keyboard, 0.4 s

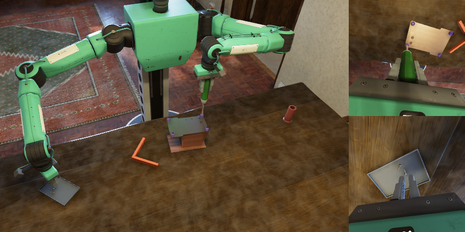R -490 1053 643, 0 100 0, -72 0 70, 11. L 157 795 968, -1 100 1, -96 0 -28, 29. Camera 1096, 2 71 71, 100 -2 0

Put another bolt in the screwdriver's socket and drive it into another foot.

L> a2 s1 x28
